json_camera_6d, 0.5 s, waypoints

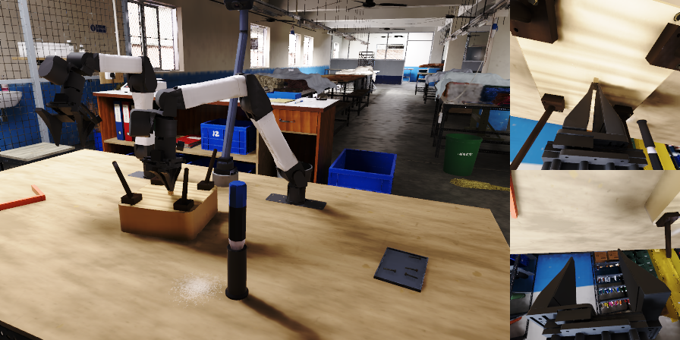R -547 -81 1047, -4 96 -29, 100 3 -6, 74. L -243 49 1019, -8 99 13, 97 11 -24, 7. Camera 1220, 2 -95 -30
{"right": {"position": [-0.547, -0.081, 1.047], "rotation": [0.047, 0.291, 0.956, 0.998, 0.027, -0.057], "gripper": 0.074}, "left": {"position": [-0.243, 0.049, 1.019], "rotation": [0.247, -0.110, 0.963, 0.966, 0.107, -0.235], "gripper": 0.007}}

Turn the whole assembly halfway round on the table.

{"right": {"position": [-0.547, -0.081, 1.047], "rotation": [0.045, 0.290, 0.956, 0.998, 0.026, -0.055], "gripper": 0.074}, "left": {"position": [-0.242, 0.049, 1.021], "rotation": [0.529, -0.067, 0.846, 0.839, 0.190, -0.510], "gripper": 0.000}}
